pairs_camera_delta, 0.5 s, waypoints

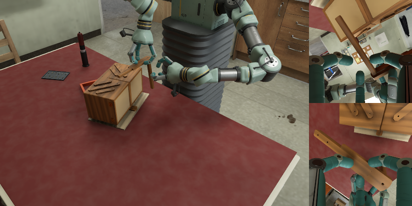R -66 -175 1111, -14 92 38, 67 -19 72, 34, tips 0 -24 133, 22 12 133, -22 12 133. L 7 -147 1163, -77 -16 61, -60 51 -62, 35, tips 0 28 132, 20 -13 131, -21 -13 132. Base. Camera 835, -1 -79 -61

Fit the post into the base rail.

R: position x=-23 y=+8 z=+24 rotation rx=+3.1 ry=+17.8 rz=+13.0 grip=-15 thumb thumb_x=+0 thumb_y=+0 thumb_z=+0 index index_x=-13 index_y=-2 index_z=-6 middle middle_x=+13 middle_y=-2 middle_z=-5 | L: position x=+39 y=+9 z=-29 rotation rx=+0.1 ry=+0.0 rz=+0.1 grip=+1 thumb thumb_x=+0 thumb_y=-2 thumb_z=+0 index index_x=+2 index_y=+0 index_z=+1 middle middle_x=-1 middle_y=+0 middle_z=+1 | base forward=+0 left=+0 turn_left=+0.0
